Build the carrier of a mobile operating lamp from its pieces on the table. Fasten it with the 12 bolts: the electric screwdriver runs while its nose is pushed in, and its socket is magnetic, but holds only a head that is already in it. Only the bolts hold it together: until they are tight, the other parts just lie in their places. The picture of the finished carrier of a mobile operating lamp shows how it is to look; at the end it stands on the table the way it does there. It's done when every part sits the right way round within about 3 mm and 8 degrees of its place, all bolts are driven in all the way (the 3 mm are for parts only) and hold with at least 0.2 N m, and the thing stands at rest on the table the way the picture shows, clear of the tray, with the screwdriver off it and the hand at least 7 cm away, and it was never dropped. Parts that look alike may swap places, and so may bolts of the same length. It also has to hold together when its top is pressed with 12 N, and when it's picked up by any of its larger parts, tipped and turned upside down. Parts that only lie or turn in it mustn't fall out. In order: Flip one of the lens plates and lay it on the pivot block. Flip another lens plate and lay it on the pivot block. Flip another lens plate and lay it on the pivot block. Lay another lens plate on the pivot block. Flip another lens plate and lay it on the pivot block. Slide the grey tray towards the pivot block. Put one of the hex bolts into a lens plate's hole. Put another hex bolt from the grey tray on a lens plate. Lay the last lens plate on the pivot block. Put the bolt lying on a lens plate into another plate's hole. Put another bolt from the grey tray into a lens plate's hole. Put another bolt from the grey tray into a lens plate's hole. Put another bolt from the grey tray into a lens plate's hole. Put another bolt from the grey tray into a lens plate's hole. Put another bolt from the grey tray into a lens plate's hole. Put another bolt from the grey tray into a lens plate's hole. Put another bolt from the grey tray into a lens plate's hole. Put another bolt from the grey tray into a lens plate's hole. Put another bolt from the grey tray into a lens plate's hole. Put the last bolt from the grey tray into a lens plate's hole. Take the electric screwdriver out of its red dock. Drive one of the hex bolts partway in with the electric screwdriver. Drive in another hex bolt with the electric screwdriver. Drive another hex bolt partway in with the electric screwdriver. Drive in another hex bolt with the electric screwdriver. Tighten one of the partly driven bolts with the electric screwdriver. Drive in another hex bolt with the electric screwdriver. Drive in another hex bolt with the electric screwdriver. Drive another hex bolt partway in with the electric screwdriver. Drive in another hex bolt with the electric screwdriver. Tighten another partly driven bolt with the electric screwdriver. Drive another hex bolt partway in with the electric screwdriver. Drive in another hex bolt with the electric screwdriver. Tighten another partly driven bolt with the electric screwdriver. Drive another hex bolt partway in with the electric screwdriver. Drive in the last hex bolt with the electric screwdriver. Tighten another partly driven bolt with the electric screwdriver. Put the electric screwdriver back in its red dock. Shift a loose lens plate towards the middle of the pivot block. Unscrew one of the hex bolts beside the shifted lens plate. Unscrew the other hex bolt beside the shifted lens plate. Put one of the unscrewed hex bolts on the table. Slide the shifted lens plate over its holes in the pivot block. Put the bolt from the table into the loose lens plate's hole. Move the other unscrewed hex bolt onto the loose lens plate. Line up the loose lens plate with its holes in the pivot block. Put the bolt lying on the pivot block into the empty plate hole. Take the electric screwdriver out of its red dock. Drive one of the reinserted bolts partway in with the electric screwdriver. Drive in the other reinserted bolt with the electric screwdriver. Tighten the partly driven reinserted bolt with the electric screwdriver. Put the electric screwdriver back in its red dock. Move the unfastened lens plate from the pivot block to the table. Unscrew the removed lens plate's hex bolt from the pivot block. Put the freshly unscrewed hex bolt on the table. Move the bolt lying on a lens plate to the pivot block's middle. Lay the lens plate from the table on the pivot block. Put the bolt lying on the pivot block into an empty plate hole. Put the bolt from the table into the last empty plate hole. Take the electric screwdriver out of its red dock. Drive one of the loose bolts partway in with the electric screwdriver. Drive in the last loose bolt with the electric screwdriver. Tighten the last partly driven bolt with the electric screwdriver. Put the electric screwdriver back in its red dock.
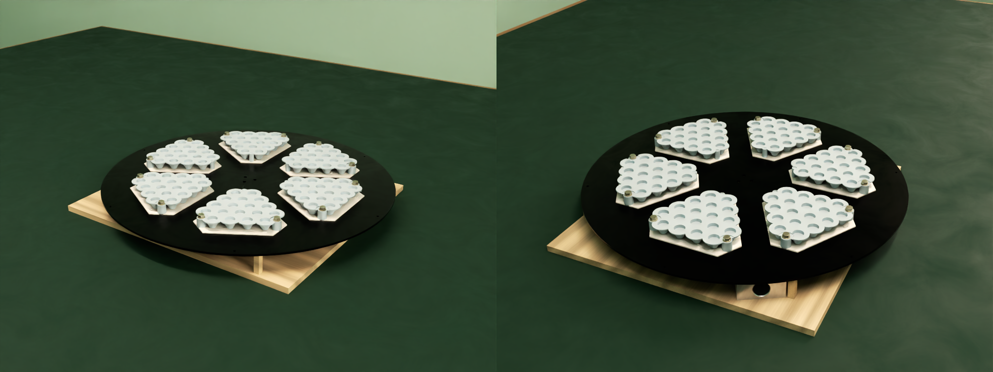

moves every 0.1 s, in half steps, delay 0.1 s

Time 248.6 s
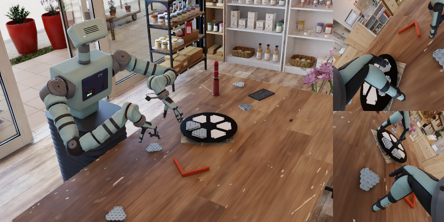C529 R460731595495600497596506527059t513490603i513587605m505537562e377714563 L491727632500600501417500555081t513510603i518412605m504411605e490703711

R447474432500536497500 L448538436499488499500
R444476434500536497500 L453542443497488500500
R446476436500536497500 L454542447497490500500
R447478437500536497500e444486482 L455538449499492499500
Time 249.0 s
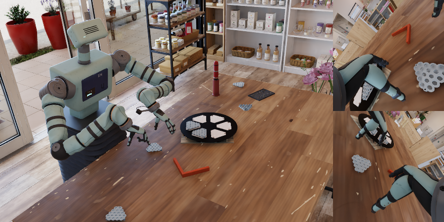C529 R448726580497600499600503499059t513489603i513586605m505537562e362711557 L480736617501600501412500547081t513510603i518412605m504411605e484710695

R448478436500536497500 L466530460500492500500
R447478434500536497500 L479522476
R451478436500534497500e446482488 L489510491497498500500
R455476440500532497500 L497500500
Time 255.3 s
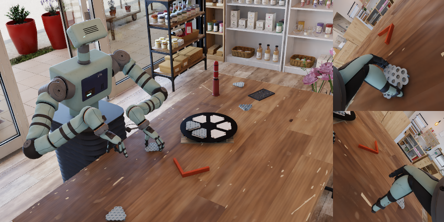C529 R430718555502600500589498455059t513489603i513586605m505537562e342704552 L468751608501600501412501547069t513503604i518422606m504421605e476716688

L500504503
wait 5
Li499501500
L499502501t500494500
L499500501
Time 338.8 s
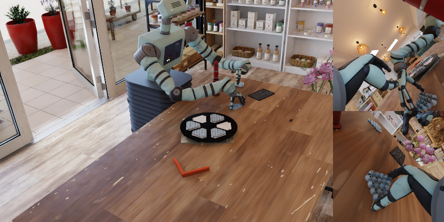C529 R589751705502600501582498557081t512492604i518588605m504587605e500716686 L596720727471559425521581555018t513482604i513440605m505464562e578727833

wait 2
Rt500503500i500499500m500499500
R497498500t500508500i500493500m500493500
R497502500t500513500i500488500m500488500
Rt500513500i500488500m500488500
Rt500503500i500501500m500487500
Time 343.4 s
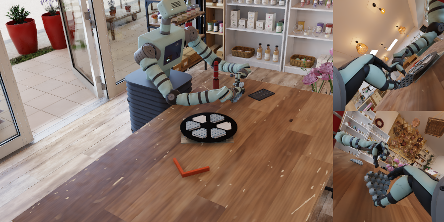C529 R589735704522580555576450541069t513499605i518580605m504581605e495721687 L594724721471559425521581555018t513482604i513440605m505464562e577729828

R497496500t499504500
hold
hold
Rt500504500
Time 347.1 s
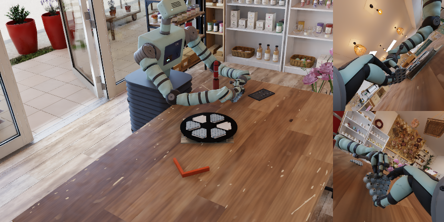C529 R589735704522580555576450542068t513499604i518579605m504581605e495721687 L591732713471559424525581553000t513469605i514455606m505464562e573732820

Lt500494498i501506498
L497496500m500500497
Lm500500497
hold
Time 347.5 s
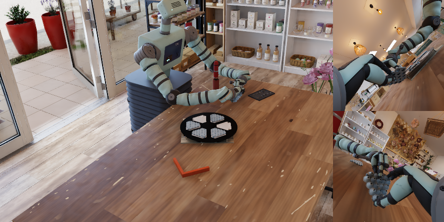C529 R589735704522580555576450542068t514499604i518579605m504581605e495721687 L591732713472559424525581553000t513467604i514456605m505463558e573732819

hold
Rt499504500 Lm500500499
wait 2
Rt500504501
hold
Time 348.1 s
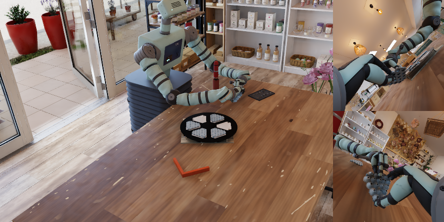C529 R589735704522580555576450542068t513499604i518579605m504581605e495721687 L591732713472559424525581553000t513467604i514456605m505463557e573732819

hold
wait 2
Rt500503500i499498500
Rt500501500i500499500
R499494501t500499500i500501500m500501500
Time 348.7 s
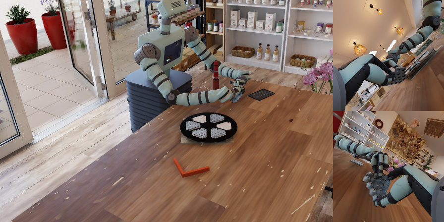C529 R589735704522580555576450542069t513499604i518579605m504581605e495721687 L591732713471559424525581553000t513467604i514456605m505463557e573732819

Rt500499500i500502500m500502500
Rt500498500i500503500m500503500
Rt500498500i500503500m500503500
R497496500t500494500i500506500m500506500
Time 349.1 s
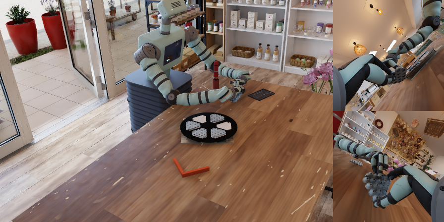C529 R589735704523580555576450542073t513497604i519582605m504583605e495721687 L591732713471559424525581553000t513467604i514456605m505463557e573732819

R494490497t500493499i499507499m500506500
R493484493
R492476489m499502500
R490470487
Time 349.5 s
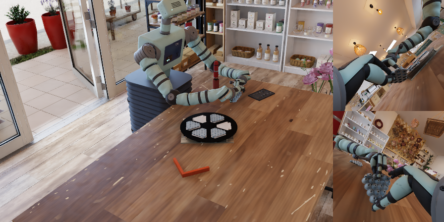C529 R588733703522580555576450541081t513490603i518590604m504589605e494720685 L591732713471559424525581553000t513467604i514456605m505463557e573732819

R490474487
R493482490
hold
hold
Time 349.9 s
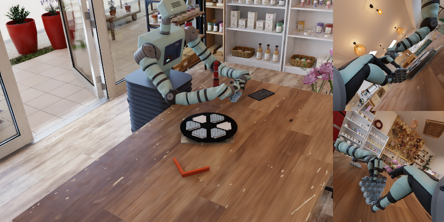C529 R587729700523580555576450541081t513490603i518590604m503589605e494718683 L591732713471559424525581553000t513467604i514456605m505463557e573732819

R499496501
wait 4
Lt501496499
hold
hold
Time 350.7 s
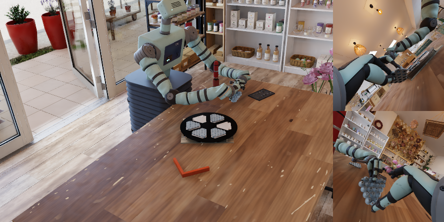C529 R587729700522580555576450541081t513490603i518590604m503589605e494718683 L591732713471559424525581553000t513467604i514456605m505463557e573732819

hold
R494492497500502500500 L499496501503498500500
R489484489499504501500 L500494503508496500500
R476480479497510506500 L499492504517492500500
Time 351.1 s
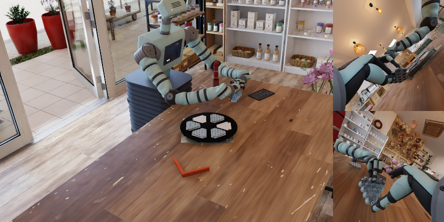C529 R586727699523581554577451541081t513490603i518590604m503589605e493718682 L592732713473561426524579556000t513467604i514456605m505463557e574731821

R461480471493520510500 L501490507528488500500
R448480467490526513500 L504488507533484502500
R441482465490530515500 L503488509533484502500
R441486465490532515500 L504488510534484500500
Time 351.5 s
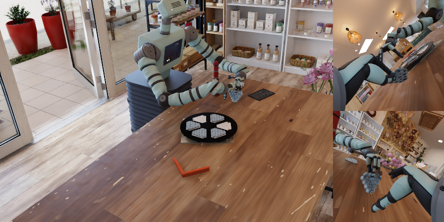C529 R576724691525586544588461527081t513490603i518590604m503589605e479719675 L593731715479577439516564575000t513467604i514456605m505463557e583723827

R445490467489530514500e444494477 L506488509534484500500t500496499
R447490465487530515500 L504488507535486502500
R445488467489530517500i500499500 L503488509535486502500
R444486465489530517500 L503490509534484500500
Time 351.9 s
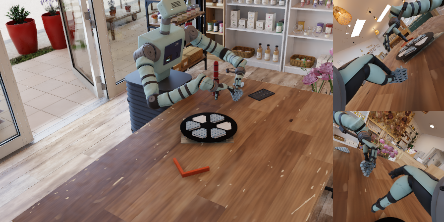C529 R564722683523593530596473508081t513490603i518589604m503589605e466716669 L594730717485590459506542591000t513466604i514456605m505463557e593709828

R442484464489532517500 L503490509534482500500
R444486465489532517500e458476480 L503488509534482503500
R445490467489530517500 L504488507534484503500
R447492465489530517500 L506490506534484500500
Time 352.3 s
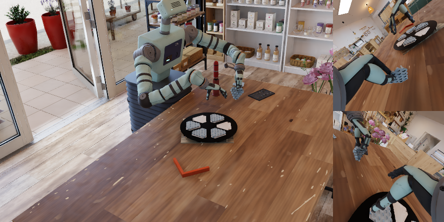C529 R552720675517597516598485486081t513489603i517585605m503589605e455710664 L596729719488598482492517598000t513466604i514457605m505463557e598700824

R447490465489532517500 L506490506534484500500
R445490467489532517500 L504490507535484502500
R447488468489530517500 L503492509535484502500
R454488473489526514500 L503492509534486500500
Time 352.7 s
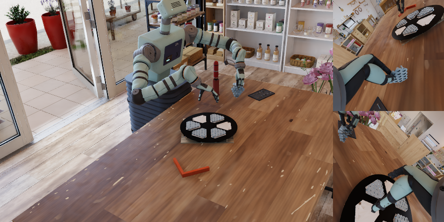C529 R540718667507600505593495463081t513489603i517585605m503589605e447701660 L597728721487599507480491597000t513466604i514457605m505463557e601690816

R465490478491520511500e487478493 L504492507534486500500
R479494487496512507500 L507492507534484500500t501496499
R492496497 L508492506534484500500
L507496507533486502500
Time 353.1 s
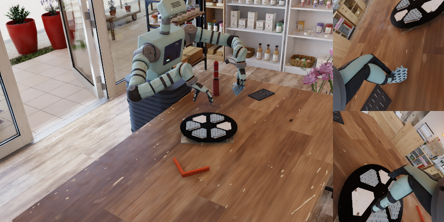C529 R535717663503600500589498454081t513489603i517585605m503589605e445697659 L599727722484594531469466589000t513466604i514457605m505463557e602682806

R499496501499500501500 L504502507528486500500
L503516506520490500500
L501532504510496502500
L503540500507500501500
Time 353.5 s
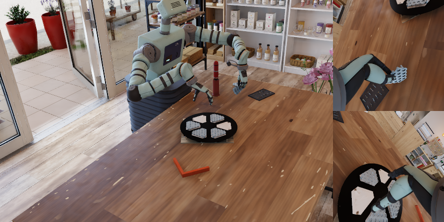C529 R535717663502600499589498454081t513489603i517585605m503589605e445697659 L600732724480588544463452580000t513466604i514457605m505463557e601680800

L504536493508500503500
L507530485513500504500
L510526476517500506500
L509522477515500507500t500498499i500502499
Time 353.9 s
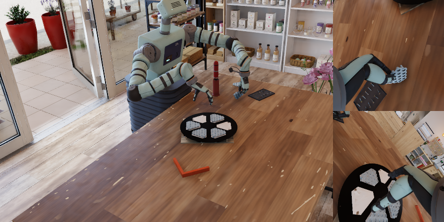C529 R535717663502600499589498454081t513489603i517585605m503589605e445697659 L602740720477582553465442574000t513466604i514457605m505463557e596683790

L507518482510500504500t500501500i500499500
L506520489504500501500
L503520492499500499500t500502500i500498500
L501520493493500496500t500502500i500498500
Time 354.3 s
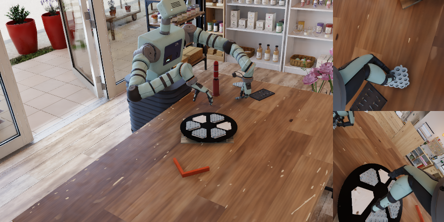C529 R535717663502600500589498454081t513489603i517585605m503589605e445697659 L603745717474578557467438571000t513467604i514455605m505463557e592686783

L501522496487500493500t500503500i499497500
L501518499480500491500t500506500i499494500m500500501
L500514500476500490500t500512500i499488499m500500502
L500508500470500487500t500517500i499483499m500500504
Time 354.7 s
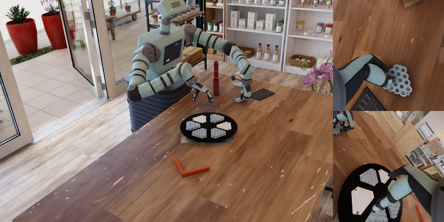C529 R535717663502600500589498454081t513489603i517585605m503589605e445697659 L604749715480586546463450578004t513473604i513449605m505463558e594689788

L500502500466500485500i500484499m500500504
L503498500469500486500t500503500i500495500
L501500499470500487500t500503500i500492501m500500502
L501500496475500488500t500507500i500488500
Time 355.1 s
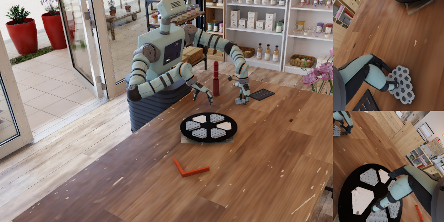C529 R535717663502600500589498454081t513489603i517585605m503589605e445697659 L604750714490597524459474588021t513484604i513437604m505463562e597693799

L503496494480500491500i500486500
L503488494487500496500i500488500
L501476496492500497500t500503500i500497500
L499470499i500504501
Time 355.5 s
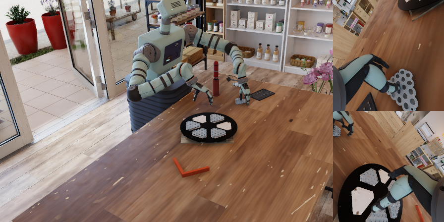C529 R535717663502600500589498454081t513489603i517585605m503589605e445697659 L605747712495599513458486590035t513491604i513423605m505464562e598694803

L500474503i500506501
L500482503
hold
hold
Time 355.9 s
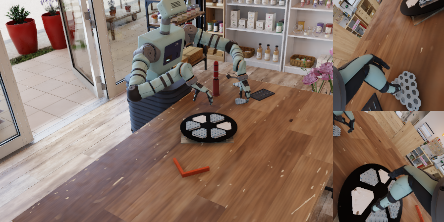C529 R535717663502600500589498454081t513489603i517585605m503589605e445697659 L605744712495599513458486590033t513492604i513429606m505464562e599692803

hold
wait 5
R506498509 L500490503
R517502517500496500500 L501478504t500501500i500499500
R536506532500492500500 L503466514499498499500t500507500i500493500
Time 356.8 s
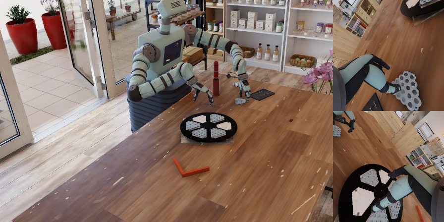C529 R537718665502600500589498455081t513489603i517585605m503589605e447698659 L605742712495599513458486590033t513492604i513429606m505464562e599691803

R555508547500490500500 L504456530499496499500t500513500i500487500
R566512559499486499500 L508454548497492500500t500516499i500484498
R571518564500484497500e582538521 L511458565496488499500t500513499i500489498
R573520566500486497500 L513462577497486497500
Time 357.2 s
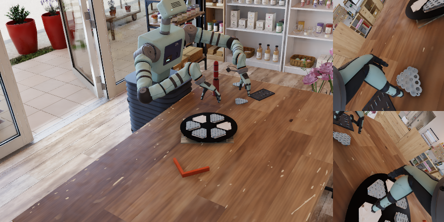C529 R551722676502600500593498464081t513489603i517585605m503589605e463704661 L607733721496599510453489587057t513508604i513414605m505464562e602686814

R571518564499486499500 L515464581497486497500i500497499
R567516563499484499500 L517466584496486499500
R564516563500484497500 L519464585496486499500
R564518563500486497500 L519466585497486497500
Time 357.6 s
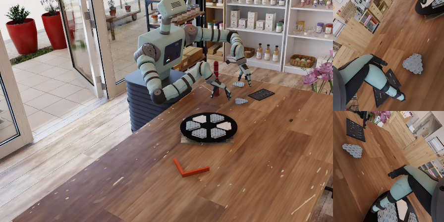C529 R566726690502600500597498475081t513489603i517585605m503589605e479708667 L611726740497600506443494582060t513511603i513411604m505464562e603680832

R566522562501486499500 L520468584497486497500
R567528560501488499500 L519470582497486497500
R567534560500490497500 L515470578496486499500
R566536559500490497500 L509474564497490500500
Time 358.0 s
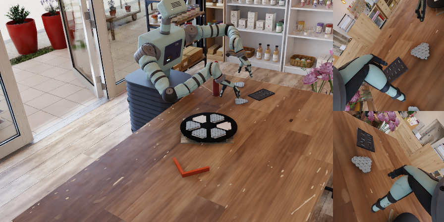C529 R582733704502600500599498484081t513489603i517585605m503589605e494711676 L615719758499600502435498576061t513511603i513411604m505464562e599672850

R563536556500490497500 L505482545499494499500
R560536553500492497500 L503490525
R560534550500492497500
R550528540500494497500
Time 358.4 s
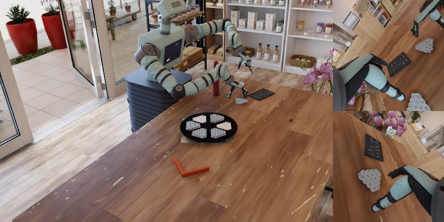C529 R596742716503600500600497491081t513489603i517585605m503589605e506711688 L617717764500600501433499574061t513511603i513411604m505464562e596668857

R532518527500496497500
R517508514 L497496500500498500500
hold
hold
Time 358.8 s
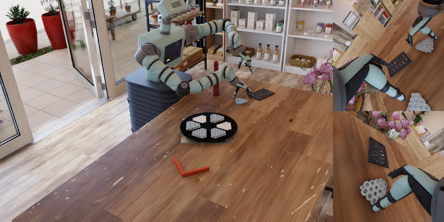C529 R601745720503600500600497493081t513489603i517585605m503589605e509711692 L617717764500600501432499573061t513511603i513411604m505464562e596668856

hold
L497496500
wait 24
Rt500502501i500502500m500498500
R497500503
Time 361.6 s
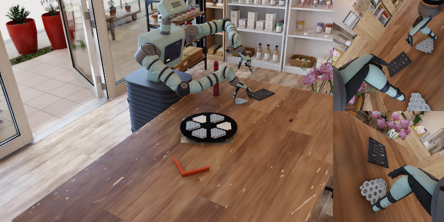C529 R601745720504600500600496493081t513489603i517585605m503589605e509711692 L617717764500600501432499573061t513511603i513411604m505464562e596668856

R499502504500502500500
R496504504500504500500
R494504506500504500500
R494504506501504499500
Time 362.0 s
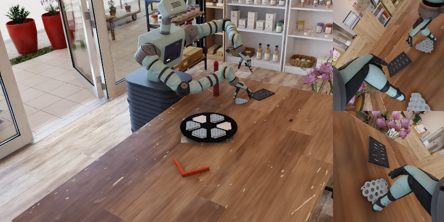C529 R601746721503600500600497491081t513491604i518587605m503588605e509712693 L617717764500600501432499573061t513511603i513411604m505464562e596668856

R494504503501504499500
R496506501500504500500
R496506501
R496506501
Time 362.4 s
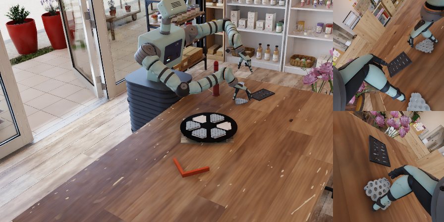C529 R601748722504600500599496488081t513491604i518587605m503588605e509713694 L617717764500600501432499573061t513511603i513411604m505464562e596668856

R496506501
R497506500
R499506501
R499508501
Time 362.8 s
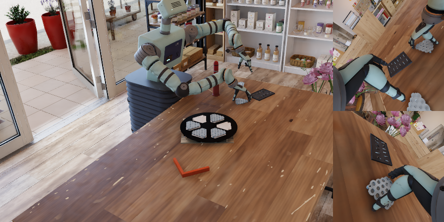C529 R600750722504600500599496488081t513491604i518587605m503588605e509714694 L617717764500600501432499573061t513511603i513411604m505464562e596668856

R497508500
R497504500
R497496500
hold
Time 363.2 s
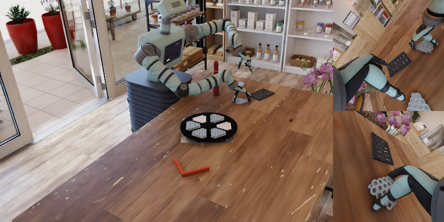C529 R600751722504600500599496488081t513491604i518587605m503588605e508714695 L617717764500600501432499573061t513511603i513411604m505464562e596668856

hold
hold
Rt499501500
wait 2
Rt500502500i500496500m500497500
R497498500t500507500i500491500m500492500
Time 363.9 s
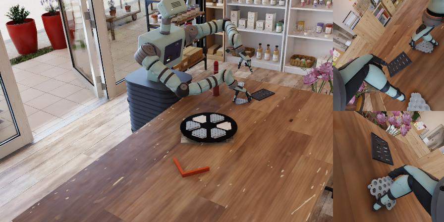C529 R601751722504600500599496488081t512492604i518587605m503587605e508714695 L617717764500600501432499573061t513511603i513411604m505464562e596668856

R497500500t500511501i500487500m500488500
Ri500488500m500487500
Rt500497500i500499500m500499500
Rt501502501i500498501
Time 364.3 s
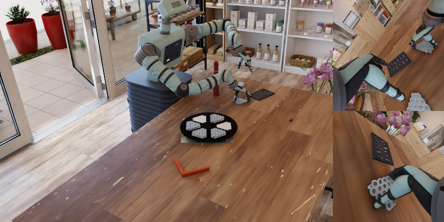C529 R600751722504600500599496488071t512494604i518576605m503579605e508714695 L617717764500600501432499573061t513511603i513411604m505464562e596668856

Rt501504502
Rt501508502i500495501m501499501
Ri500495500
Rt500506501m500497500
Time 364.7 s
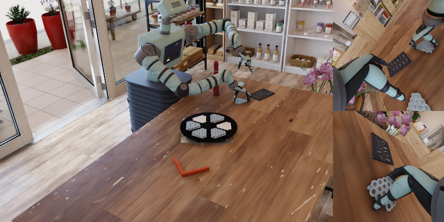C529 R600751722504600500599496488072t513494605i518577606m503580605e508714695 L617717764500600501432499573061t513511603i513411604m505464562e596668856

hold
hold
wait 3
Ri499497500
Rt501505501i499498500
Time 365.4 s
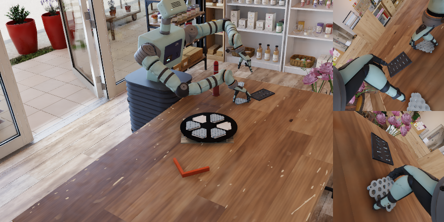C529 R601751722504600500599496488072t512493604i517576605m503579605e508714695 L617717764500600501432499573061t513511603i513411604m505464562e596668856

hold
R499498499
R499494499t501504501
R497486500m501499500
R497476500t500504501
R496464496i500498500m501499501
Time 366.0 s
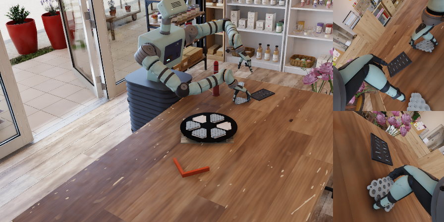C529 R601749722504600500599496488071t513493604i517576605m503579605e509713694 L617717764500600501432499573061t513511603i513411604m505464562e596668856

R492456489500504500500
R482462467500514500500
R472470446500524500500m500499500
R465480430500530500500
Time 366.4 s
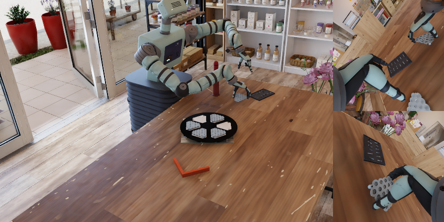C529 R598741715504600500597496478071t513494604i517576605m504579606e506713690 L617717764500600501432499573061t513511603i513411604m505464562e596668856

R461486420500534500500
R456488417500536500500
R454488416499536501500
R456488415499536501500e469500471
